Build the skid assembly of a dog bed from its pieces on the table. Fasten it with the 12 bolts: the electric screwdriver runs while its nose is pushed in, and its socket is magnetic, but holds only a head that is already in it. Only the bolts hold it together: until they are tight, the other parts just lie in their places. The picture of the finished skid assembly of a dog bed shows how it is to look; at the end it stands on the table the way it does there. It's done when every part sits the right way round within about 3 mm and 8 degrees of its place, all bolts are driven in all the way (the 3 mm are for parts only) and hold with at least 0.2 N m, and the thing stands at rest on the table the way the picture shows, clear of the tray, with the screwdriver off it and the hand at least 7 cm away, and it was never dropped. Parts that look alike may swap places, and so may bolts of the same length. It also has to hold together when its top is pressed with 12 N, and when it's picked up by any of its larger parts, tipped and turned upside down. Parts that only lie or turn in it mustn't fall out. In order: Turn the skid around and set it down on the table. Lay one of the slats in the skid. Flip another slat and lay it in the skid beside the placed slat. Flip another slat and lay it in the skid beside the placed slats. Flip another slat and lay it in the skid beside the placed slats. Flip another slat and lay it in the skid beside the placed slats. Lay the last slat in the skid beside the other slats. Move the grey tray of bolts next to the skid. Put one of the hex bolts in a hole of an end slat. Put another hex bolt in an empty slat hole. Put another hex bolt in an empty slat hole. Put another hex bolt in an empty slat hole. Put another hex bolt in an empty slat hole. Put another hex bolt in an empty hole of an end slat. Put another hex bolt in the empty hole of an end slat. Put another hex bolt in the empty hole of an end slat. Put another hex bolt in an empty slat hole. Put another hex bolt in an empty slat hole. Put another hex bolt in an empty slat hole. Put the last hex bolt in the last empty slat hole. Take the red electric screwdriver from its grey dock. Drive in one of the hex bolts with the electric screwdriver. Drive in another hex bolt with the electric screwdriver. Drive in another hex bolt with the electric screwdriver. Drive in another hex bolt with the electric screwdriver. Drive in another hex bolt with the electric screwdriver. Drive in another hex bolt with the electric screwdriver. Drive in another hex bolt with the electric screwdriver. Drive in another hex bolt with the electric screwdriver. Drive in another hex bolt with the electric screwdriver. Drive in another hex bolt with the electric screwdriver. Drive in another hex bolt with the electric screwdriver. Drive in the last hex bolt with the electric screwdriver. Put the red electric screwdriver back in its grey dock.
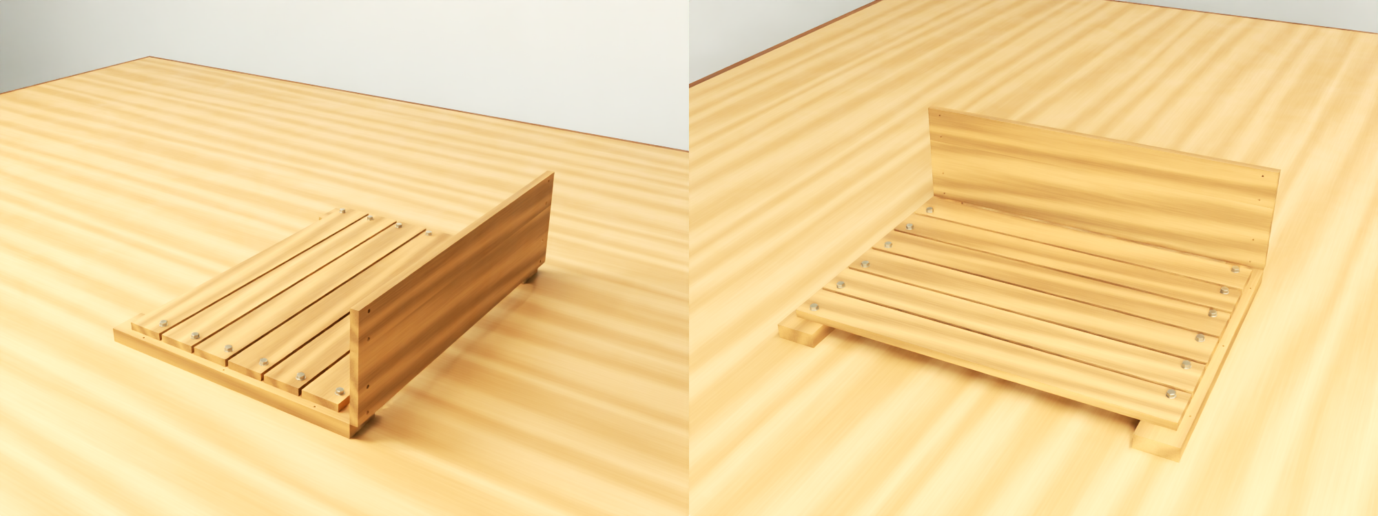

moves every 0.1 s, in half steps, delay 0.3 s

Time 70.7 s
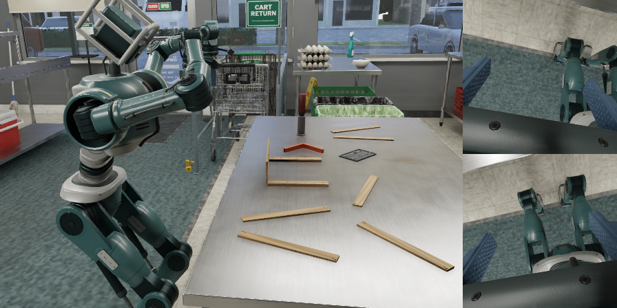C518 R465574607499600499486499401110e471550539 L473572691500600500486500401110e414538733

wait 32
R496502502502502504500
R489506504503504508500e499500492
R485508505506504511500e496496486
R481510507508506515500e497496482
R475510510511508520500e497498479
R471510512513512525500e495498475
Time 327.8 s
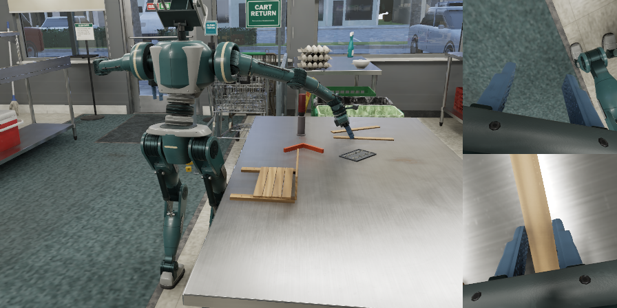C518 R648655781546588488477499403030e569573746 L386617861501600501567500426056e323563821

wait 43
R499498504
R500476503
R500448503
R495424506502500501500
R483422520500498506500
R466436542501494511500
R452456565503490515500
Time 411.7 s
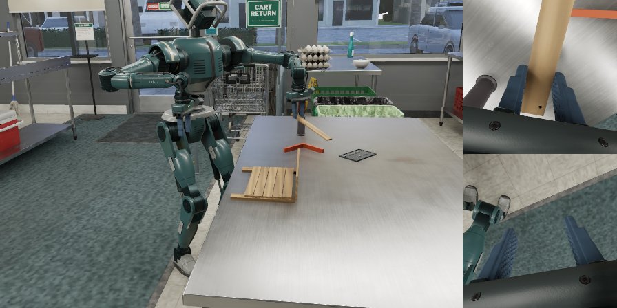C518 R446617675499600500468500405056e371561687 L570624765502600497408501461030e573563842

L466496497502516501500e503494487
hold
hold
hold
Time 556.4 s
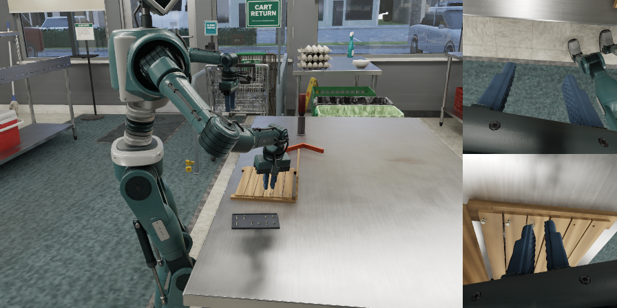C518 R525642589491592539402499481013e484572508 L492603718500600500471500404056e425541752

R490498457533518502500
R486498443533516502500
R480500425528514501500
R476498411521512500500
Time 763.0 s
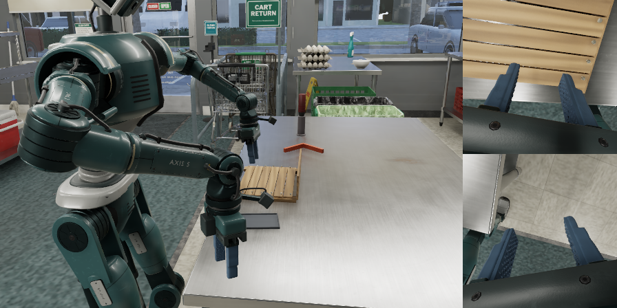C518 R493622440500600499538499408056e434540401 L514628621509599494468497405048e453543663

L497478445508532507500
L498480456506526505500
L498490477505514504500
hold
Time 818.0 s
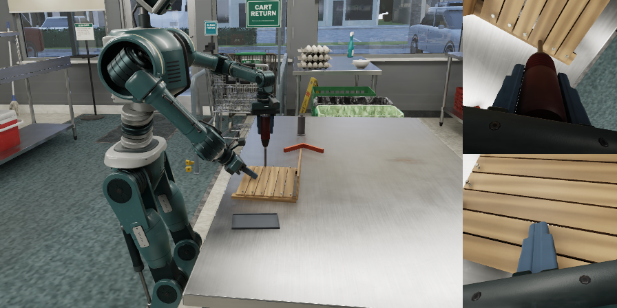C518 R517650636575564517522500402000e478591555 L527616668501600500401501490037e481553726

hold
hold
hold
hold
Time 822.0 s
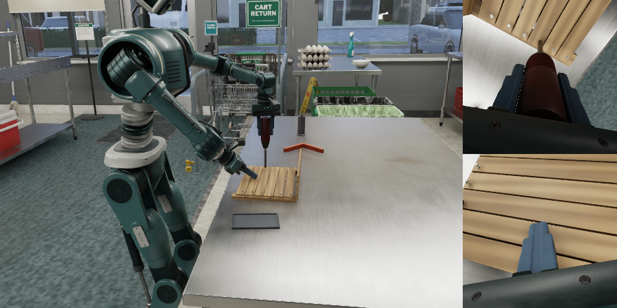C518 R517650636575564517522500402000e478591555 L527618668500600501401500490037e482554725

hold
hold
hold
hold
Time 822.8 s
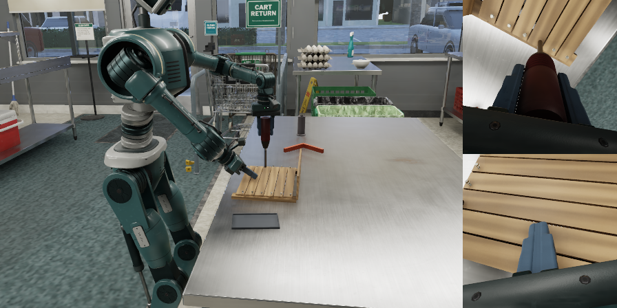C518 R517650636575564517522500402000e478591555 L527618668500600501401500490037e482554725

hold
L500508503
L499492502
L504478501
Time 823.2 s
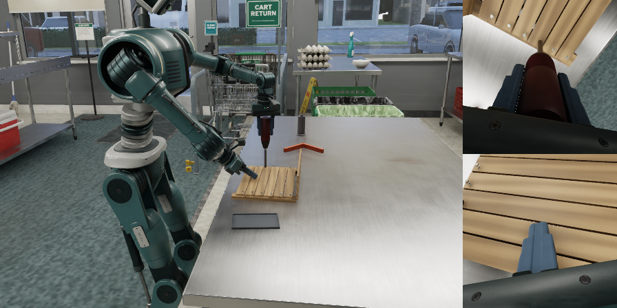C518 R517650636575564517522500402000e478591555 L527618668500600501401500490037e482554725

L524476500
L539478497
L539492497
L531502498
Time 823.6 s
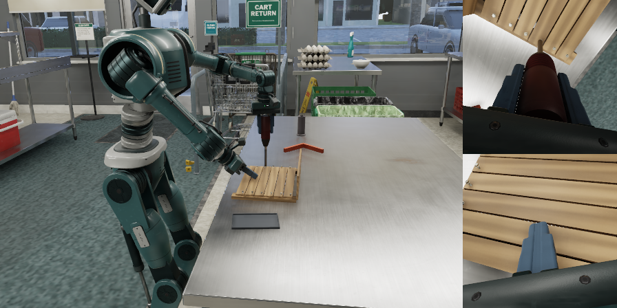C518 R517650636575564517522500402000e478591555 L529614668500600501401500490037e482553725

L517504499
hold
hold
hold
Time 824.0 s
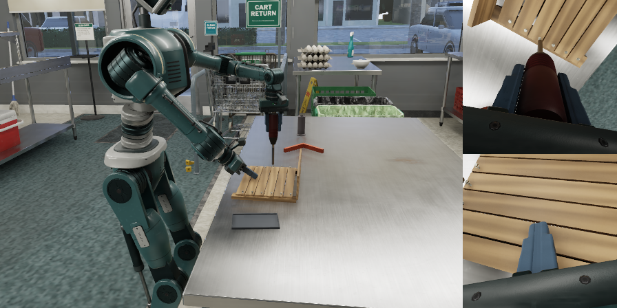C518 R517650636575564517522500402000e478591555 L536614667500600501401500490037e486554722

hold
hold
L500498500
hold
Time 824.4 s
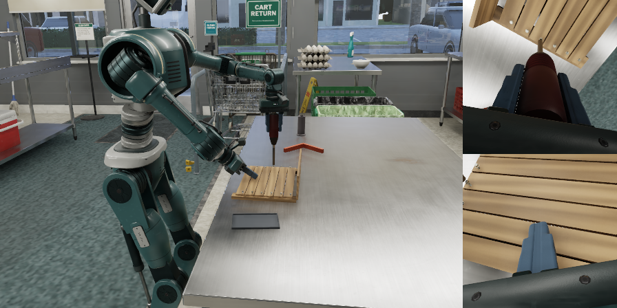C518 R517650636575564517522500402000e478591555 L536614667501600501401501490037e486554722

hold
hold
hold
hold
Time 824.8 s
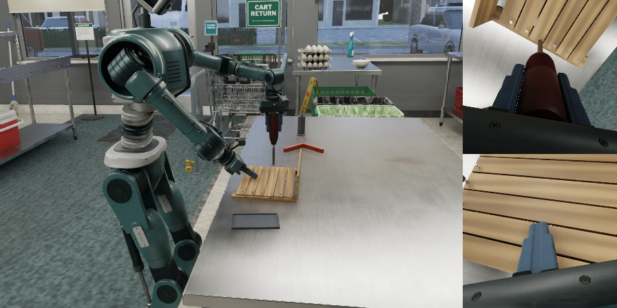C518 R517650636575564517522500402000e478591555 L535614667501600501401501490037e486554722

hold
hold
hold
hold
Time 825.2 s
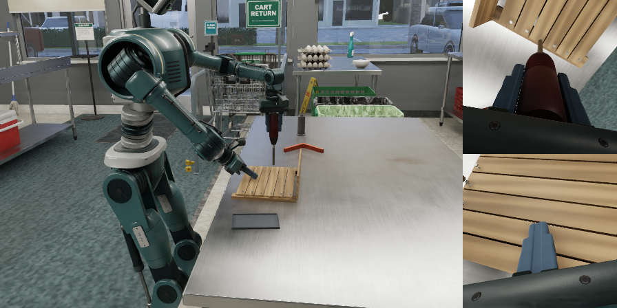C518 R517650636575564517522500402000e478591555 L535614667501600501401501490037e486554722

L500498497
L500500494
hold
L501502498
L500504500
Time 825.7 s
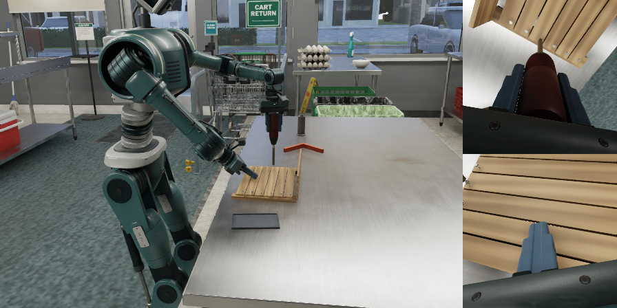C518 R517650636575564517522500402000e478591555 L535614667501600501401501490037e486554722

L500504500
L500504500
L500504500
L500506500
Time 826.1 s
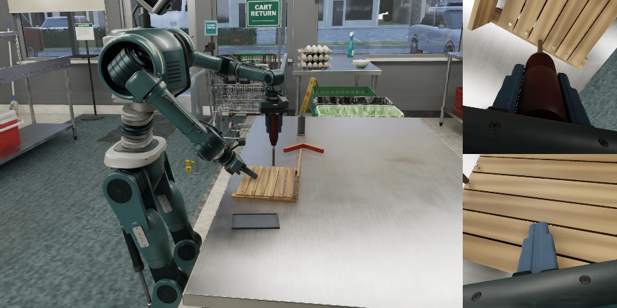C518 R517650636575564517522500402000e478591555 L535615667501600501401501490037e486555722

L500510500
L500514500
L500514500
L500514500
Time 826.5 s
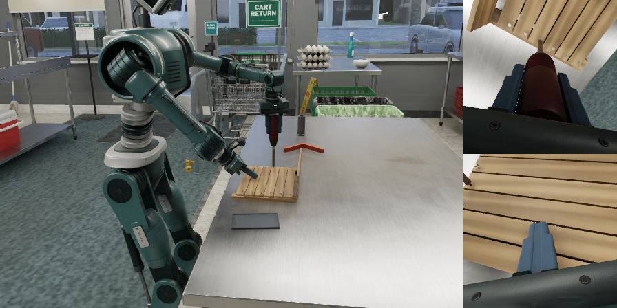C518 R517650636575564517522500402000e478591555 L535616666501600501401501490037e486555721

L500514500
hold
hold
L499514502
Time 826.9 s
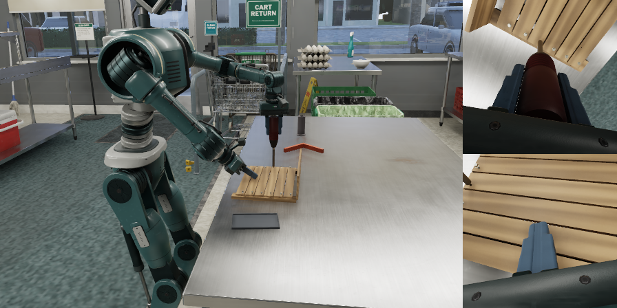C518 R517650636575564517522500402000e478591555 L535617666501600501401501490037e486555721

hold
hold
hold
hold
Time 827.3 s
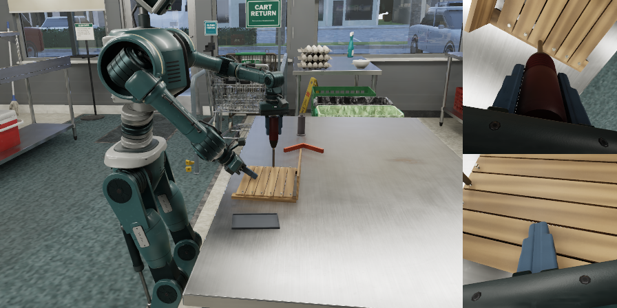C518 R517650636575564517522500402000e478591555 L535617666501600501401501490037e486555721

hold
hold
hold
L502512501
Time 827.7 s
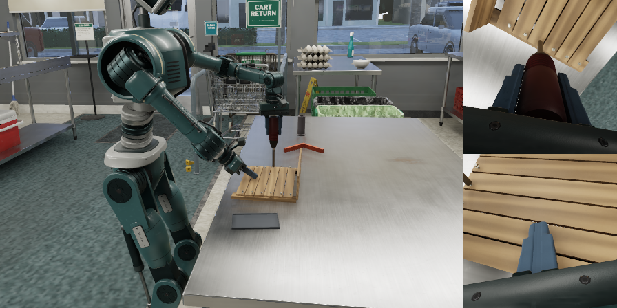C518 R517650636575564517522500402000e478591555 L535617666501600501401501490037e486555721

hold
hold
hold
L499512502
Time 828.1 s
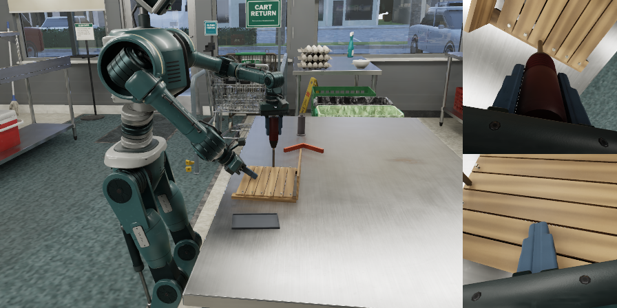C518 R517650636575564517522500402000e478591555 L535617666500600501401500490037e486556721

hold
L500512500
hold
hold
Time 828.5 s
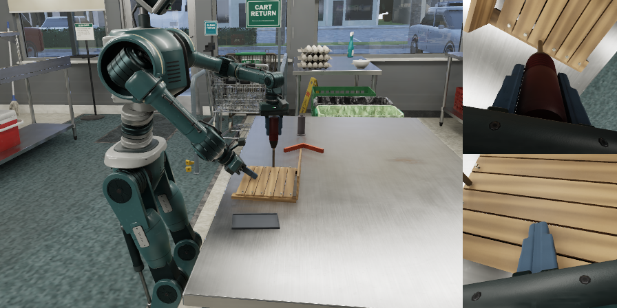C518 R517650636575564517522500402000e478591555 L535617666501600501401501490037e486556721

L500512500
hold
hold
L499512502
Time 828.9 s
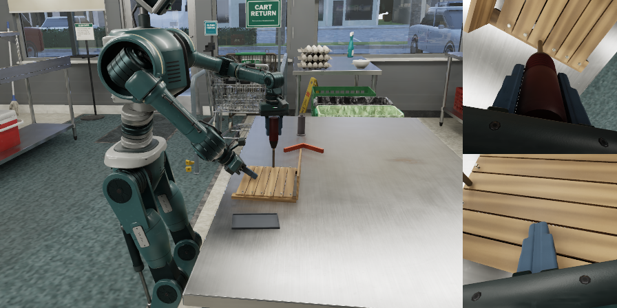C518 R517650636575564517522500402000e478591555 L535617666500600501401501490037e486556721

hold
L502512501
L502512501
hold
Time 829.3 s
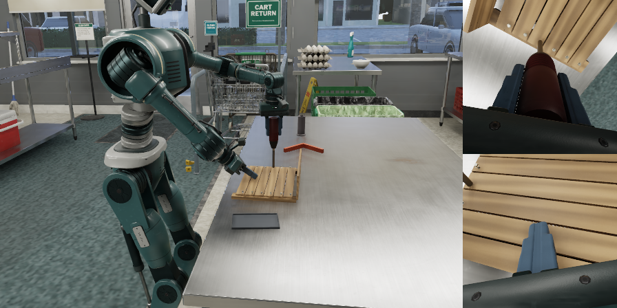C518 R517650636575564517522500402000e478591555 L535618666501600501401501490037e486556721

hold
hold
hold
hold
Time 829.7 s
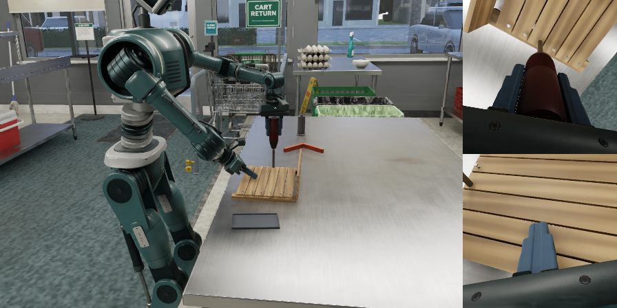C518 R517650636575564517522500402000e478591555 L535618666500600501401500490037e486556721

L499512502
hold
hold
hold
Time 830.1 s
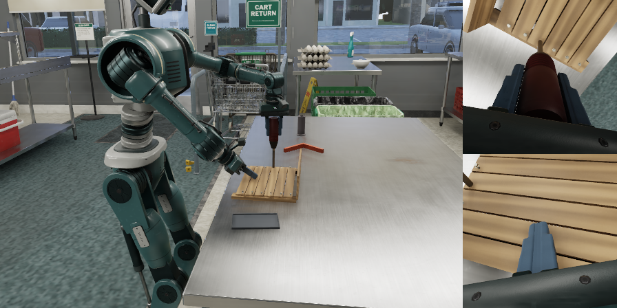C518 R517650636575564517522500402000e478591555 L535618666500600501401501490037e486556721

hold
hold
hold
hold
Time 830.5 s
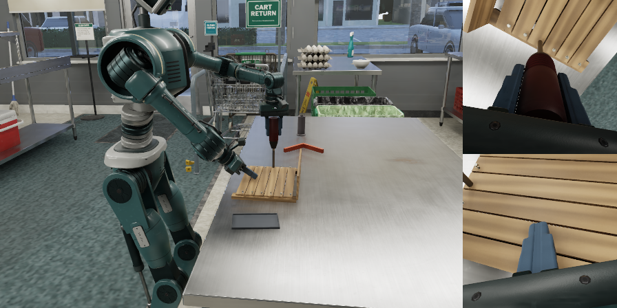C518 R517650636575564517522500402000e478591555 L535618666501600501401501490037e486556721

hold
hold
hold
hold
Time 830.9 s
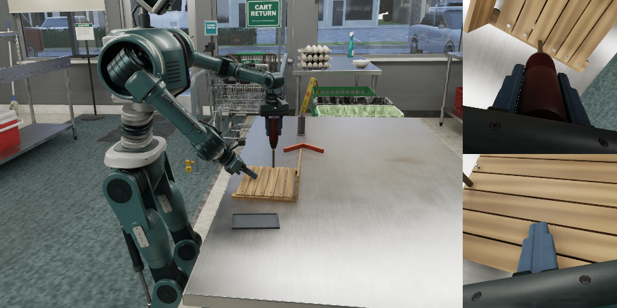C518 R517650636575564517522500402000e478591555 L535618666501600501401501490037e486556721

hold
hold
hold
hold
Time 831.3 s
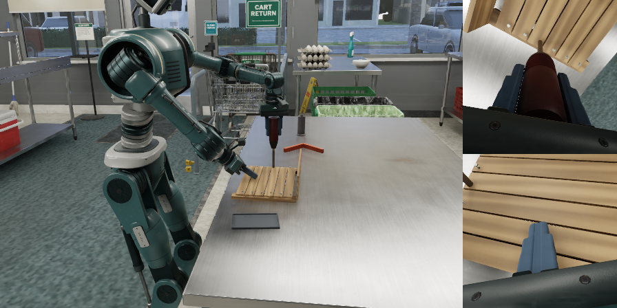C518 R517650636575564517522500402000e478591555 L535618666501600501401501490037e486556721

hold
hold
hold
L500512500
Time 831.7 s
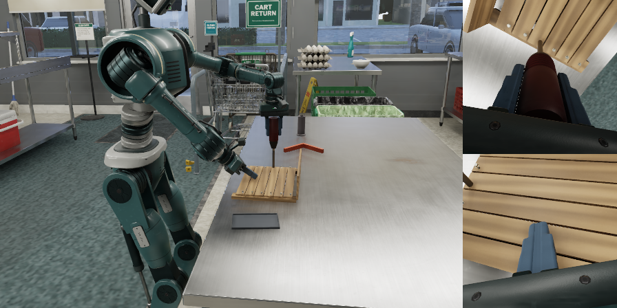C518 R517650636575564517522500402000e478591555 L535618666501600501401501490037e486556721

L500498500
L502482501
L514476499
L532472496
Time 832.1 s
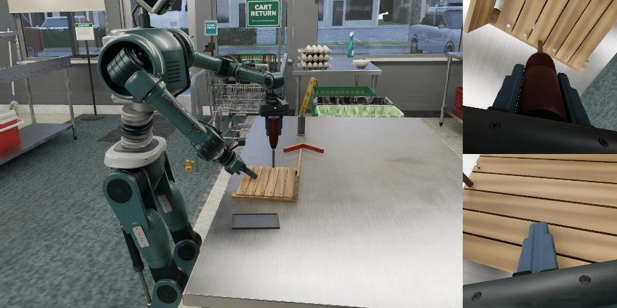C518 R517650636575564517522500402000e478591555 L535617666501600501401501490037e486556721

L538486493
L534500495
L520504499
hold
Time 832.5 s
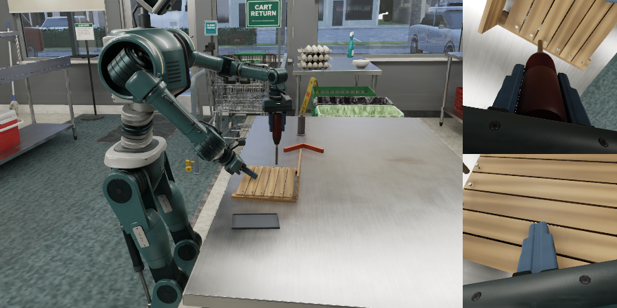C518 R517650636575564517522500402000e478591555 L541613666500600501401500490037e489555719

hold
hold
hold
hold
hold
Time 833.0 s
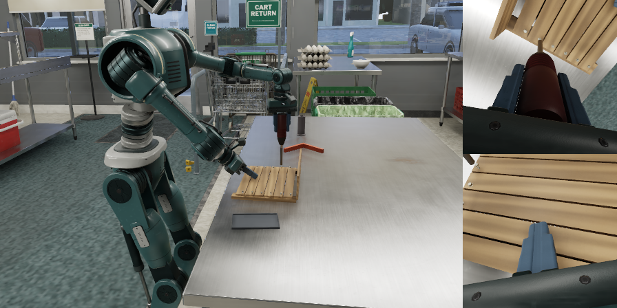C518 R517650636575564517522500402000e478591555 L543614665501600501401501490037e491555718

hold
hold
hold
hold
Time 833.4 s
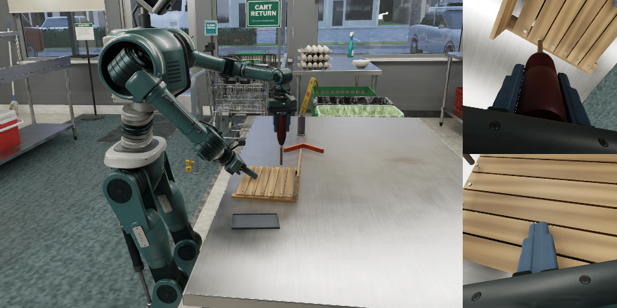C518 R517650636575564517522500402000e478591555 L543614665501600501401501490037e491555718

hold
hold
hold
hold
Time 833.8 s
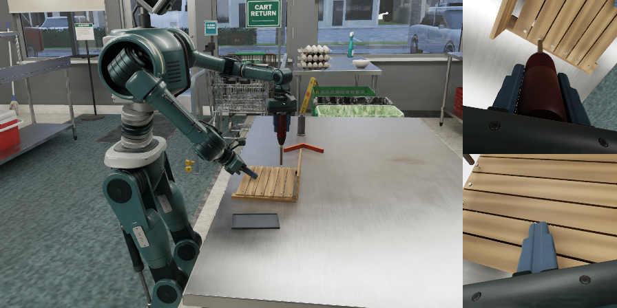C518 R517650636575564517522500402000e478591555 L543614665501600501401501490037e491555718

L501498498
L503500497
L503502497
L503502497
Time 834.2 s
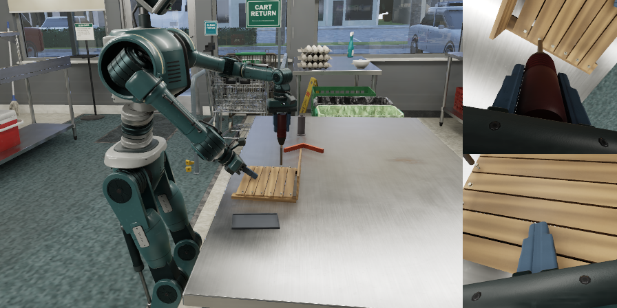C518 R517650636575564517522500402000e478591555 L543614665501600501401501490037e491555717

L501504498
L500504500e503494500
L500504500
L502504501
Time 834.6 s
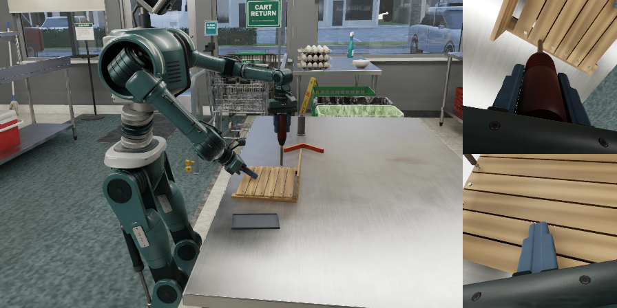C518 R517650636575564517522500402000e478591555 L544614665501600501401501490037e491556717

L502506501
L500510500
L500512500
L500516500
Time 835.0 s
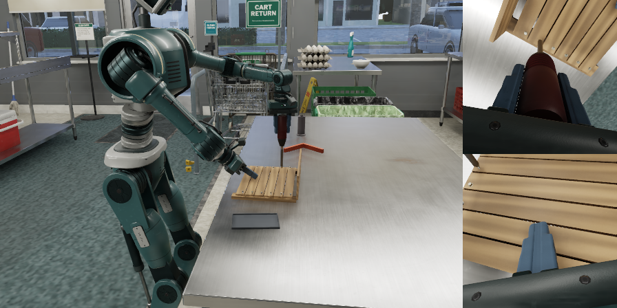C518 R517650636575564517522500402000e478591555 L543615665501600501401501490037e491555717

L500520500
L501516498
L500516500
hold
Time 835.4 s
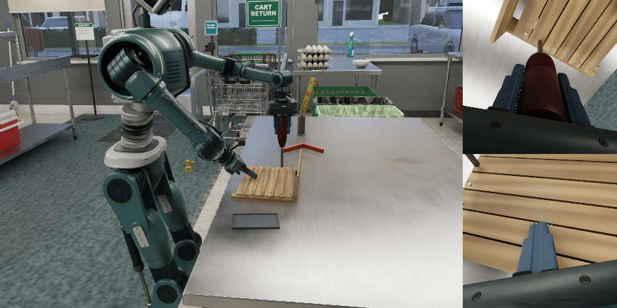C518 R517650636575564517522500402000e478591555 L543616665501600501401501490037e491556717

hold
hold
L500516500
hold
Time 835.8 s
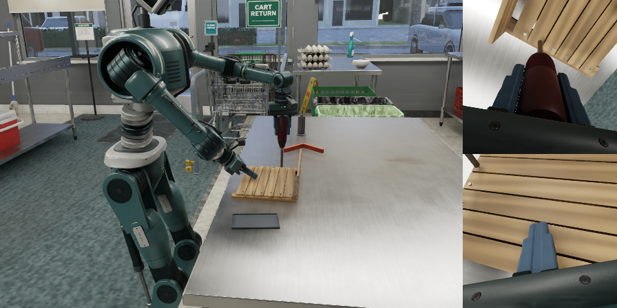C518 R517650636575564517522500402000e478591555 L544617664500600501401501490037e492556716

hold
hold
hold
hold
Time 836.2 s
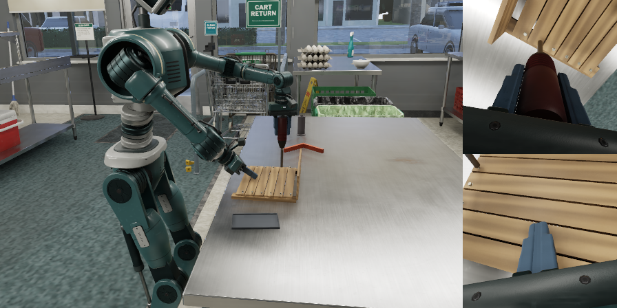C518 R517650636575564517522500402000e478591555 L544617664500600502401501490037e492556716

hold
hold
L500516500
hold
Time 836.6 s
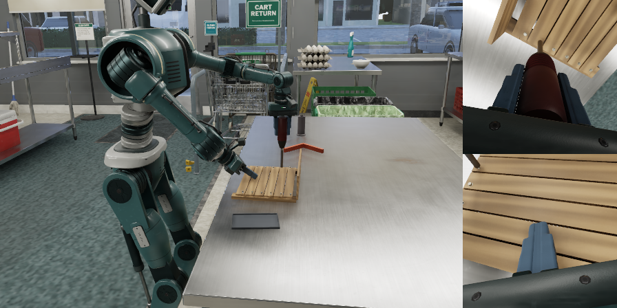C518 R517650636575564517522500402000e478591555 L544617664500600502401501490037e492556716

hold
hold
L500516500
hold
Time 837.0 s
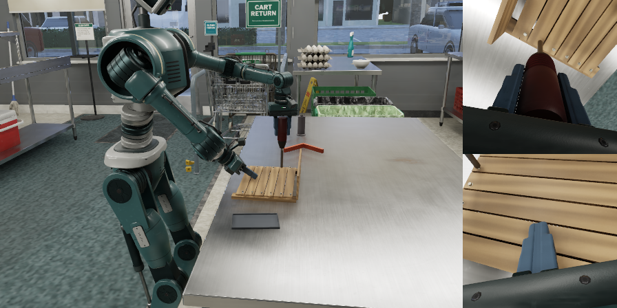C518 R517650636575564517522500402000e478591555 L544617664500600502401501490037e492556716

hold
hold
hold
hold
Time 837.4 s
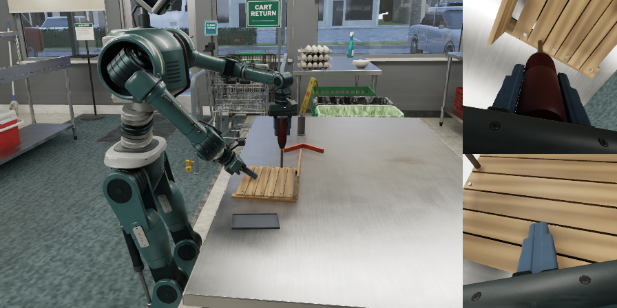C518 R517650636575564517522500402000e478591555 L544617664500600502401501490037e492556716

hold
hold
L500514500
hold
